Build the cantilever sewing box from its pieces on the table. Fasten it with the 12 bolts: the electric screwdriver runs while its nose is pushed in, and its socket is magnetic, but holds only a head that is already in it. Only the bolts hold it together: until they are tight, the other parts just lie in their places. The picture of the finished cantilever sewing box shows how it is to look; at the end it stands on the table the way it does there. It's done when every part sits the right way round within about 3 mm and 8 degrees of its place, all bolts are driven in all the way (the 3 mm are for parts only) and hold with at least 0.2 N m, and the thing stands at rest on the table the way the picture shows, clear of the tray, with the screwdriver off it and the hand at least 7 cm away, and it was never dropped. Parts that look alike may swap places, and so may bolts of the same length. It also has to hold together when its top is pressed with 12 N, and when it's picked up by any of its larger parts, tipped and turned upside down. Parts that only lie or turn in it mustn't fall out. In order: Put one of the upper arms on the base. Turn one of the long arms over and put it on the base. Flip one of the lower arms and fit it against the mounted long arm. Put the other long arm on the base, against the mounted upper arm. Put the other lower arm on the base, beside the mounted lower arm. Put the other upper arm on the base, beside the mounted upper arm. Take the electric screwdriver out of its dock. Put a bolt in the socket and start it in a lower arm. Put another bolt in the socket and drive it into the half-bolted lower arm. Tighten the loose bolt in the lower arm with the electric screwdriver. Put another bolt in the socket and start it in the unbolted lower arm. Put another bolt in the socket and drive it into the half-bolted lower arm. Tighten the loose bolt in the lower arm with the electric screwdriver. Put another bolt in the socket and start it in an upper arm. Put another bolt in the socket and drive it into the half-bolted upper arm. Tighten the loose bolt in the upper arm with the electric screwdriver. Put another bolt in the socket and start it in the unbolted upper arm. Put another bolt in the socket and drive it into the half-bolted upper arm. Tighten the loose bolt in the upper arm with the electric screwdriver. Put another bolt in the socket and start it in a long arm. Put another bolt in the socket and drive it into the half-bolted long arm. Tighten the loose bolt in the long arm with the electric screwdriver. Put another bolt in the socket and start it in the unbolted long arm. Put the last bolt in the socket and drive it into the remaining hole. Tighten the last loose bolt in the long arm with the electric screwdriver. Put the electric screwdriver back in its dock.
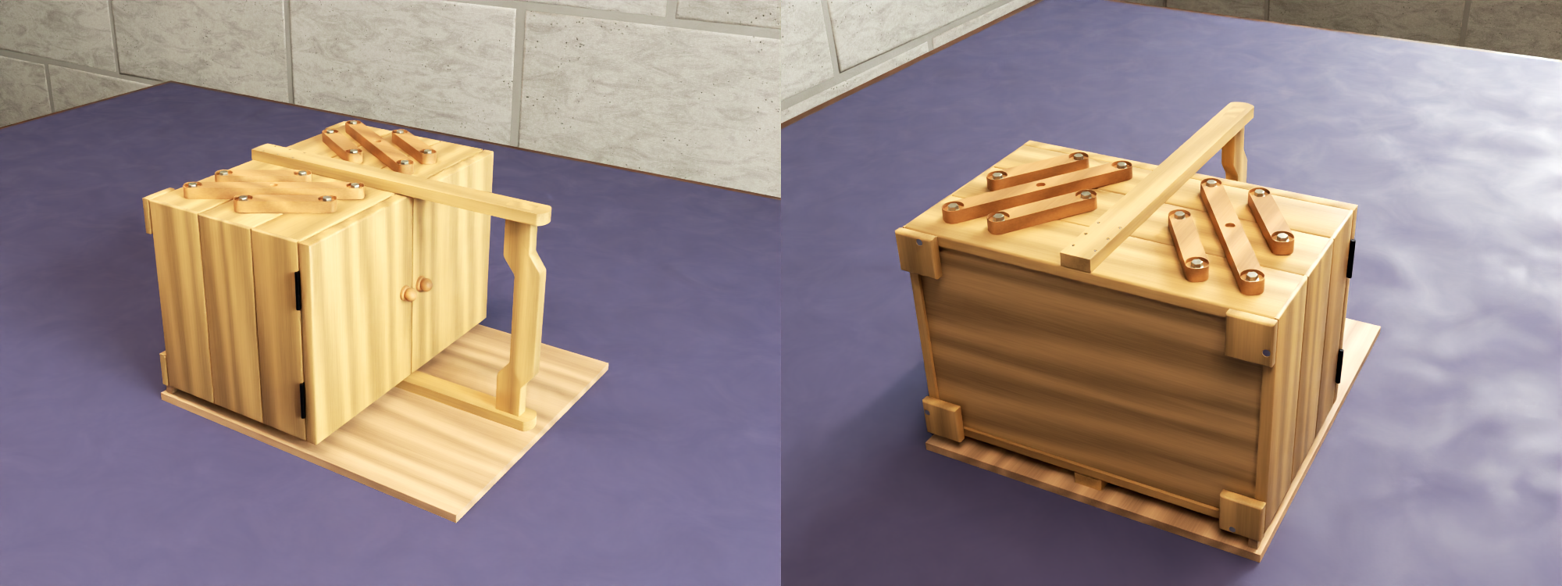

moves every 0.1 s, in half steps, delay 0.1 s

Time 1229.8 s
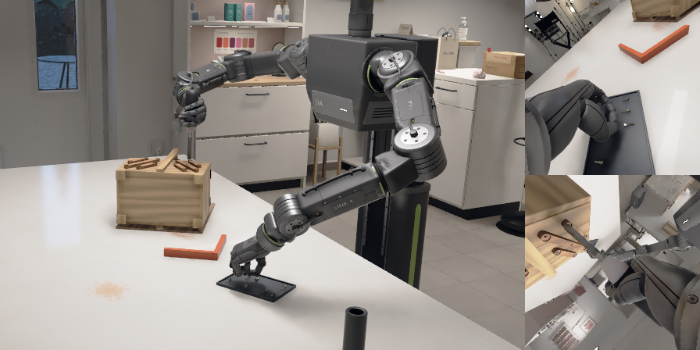C515 R448588697459519411590524464000t514540602i518546604m504529598r489539603l477539591e482562807 L496655599503598522599500486000t515469590i516452592m505463559r492466551l482467547e583578589

Lm500500502r500500502l500500501
Lm500500504l500500501
Lr500500503l501501503
Lm500500502
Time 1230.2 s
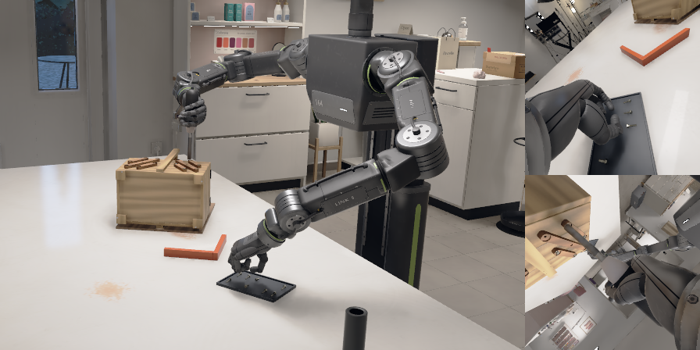C515 R448588697459519411590524464000t514540602i518546604m504529598r489539603l477539591e482562807 L496653598503598522599500486003t515472590i515449592m505463562r492466554l482467549e584577588

Ll500500501
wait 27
L501500501
L501500504
L503502506
L503504509500498500500
L503506509
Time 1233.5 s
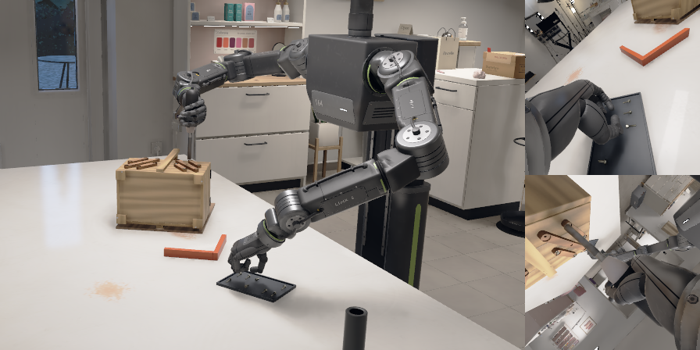C515 R448588697459519411590524464000t514540602i518546604m504529598r489539603l477539591e482562807 L496654599503598521599500486003t515472590i515449592m505463562r492466555l482467550e584577588

L503506511
L503506511
L503506511
L503506511
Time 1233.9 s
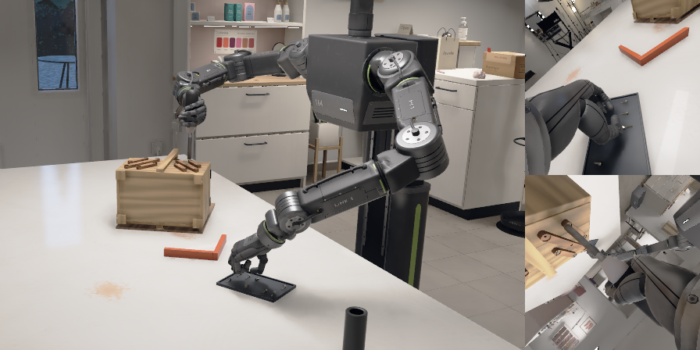C515 R448588697459519411590524464000t514540602i518546604m504529598r489539603l477539591e482562807 L496655600503598521599500487003t515472590i515449592m505463562r492466555l482467550e583578589

L504506513
L503506511
L501496499
hold
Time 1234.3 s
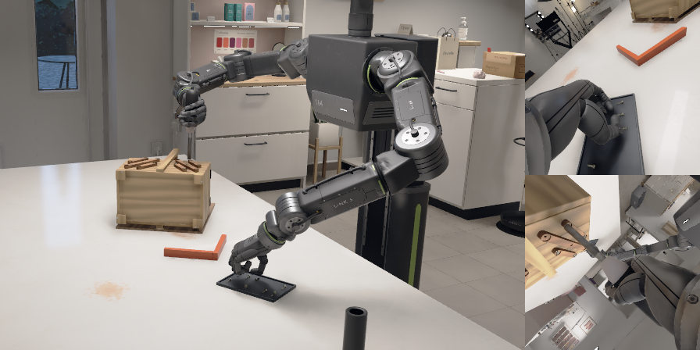C515 R448588697459519411590524464000t514540602i518546604m504529598r489539603l477539591e482562807 L496656602503598522599500487003t515472590i515449592m505463562r492466555l482467550e583578589

hold
hold
hold
hold
hold
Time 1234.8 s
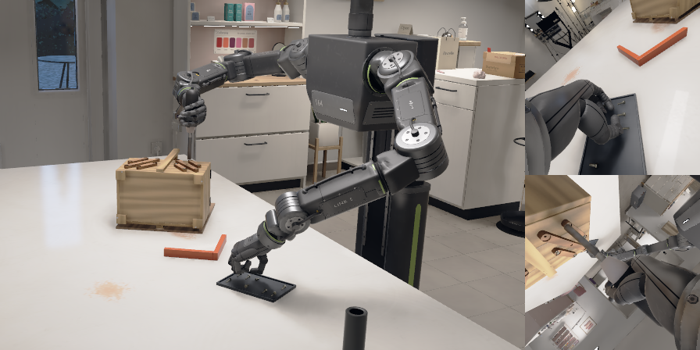C515 R448588697459519411590524464000t514540602i518546604m504529598r489539603l477539591e482562807 L496655601503598522599500487003t515472590i515449592m505463562r492466555l482467550e583578589

L503500500
L503502500
L503504500
L501508501
L501510501
L501512501
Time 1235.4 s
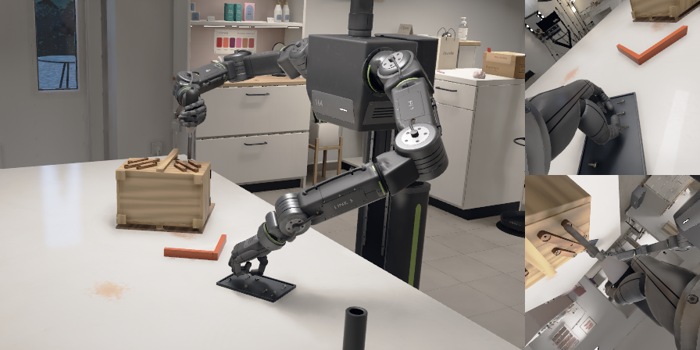C515 R448588697459519411590524464000t514540602i518546604m504529598r489539603l477539591e482562807 L496656601503598522599500487003t515472590i515449592m505463562r492466555l482467550e583579589

L501510501
L501510501
L503508500
hold
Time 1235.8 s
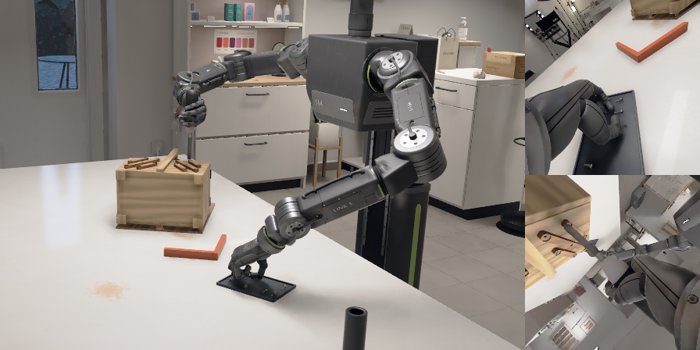C515 R448588697459519411590524464000t514540602i518546604m504529598r489539603l477539591e482562807 L496658601503598522599500487003t515472590i515449592m505463562r492466555l482467550e583580589

L503502500
L501498501
hold
hold
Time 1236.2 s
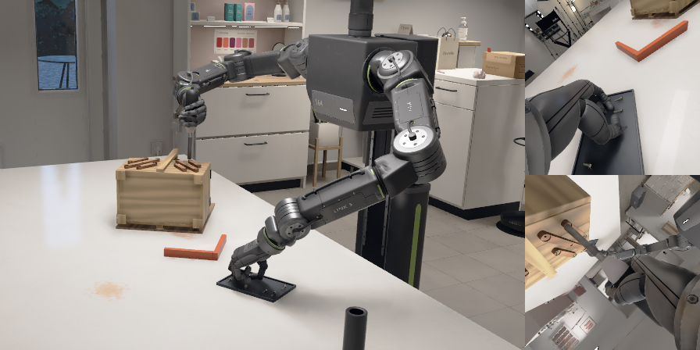C515 R448588697459519411590524464000t514540602i518546604m504529598r489539603l477539591e482562807 L496659601503598522599500487003t515472590i515449592m505463562r492466555l482467550e583580589

Lt499500501
hold
hold
L503500500
